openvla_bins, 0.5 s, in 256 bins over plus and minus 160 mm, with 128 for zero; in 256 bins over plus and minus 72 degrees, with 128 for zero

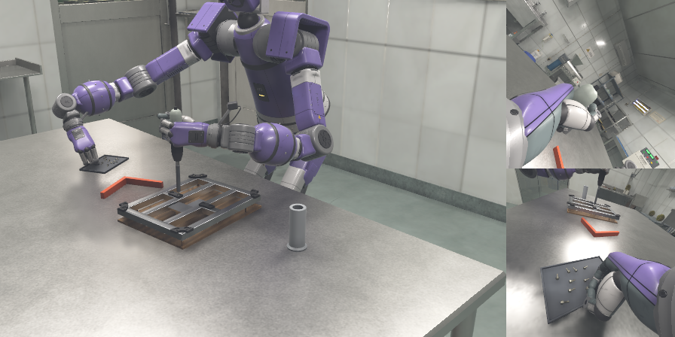R -524 -12 1842, 24 84 49, 43 37 -83, 0, tips 18 39 106, 19 52 107, 6 43 71, -10 41 63. L -243 -125 1459, -75 -29 59, 65 -22 73, 0, tips 35 -64 103, 20 -38 67, 5 -37 66, -9 -34 61. Base. Camera 636, -1 -94 -35

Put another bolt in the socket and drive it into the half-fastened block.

128 128 128 128 128 128 1 128 128 128 128 128 128 128 128 128 128 128 128 129 130 127 128 128 128 0 128 128 128 128 128 128 128 128 128 128 128 128 128 128 128
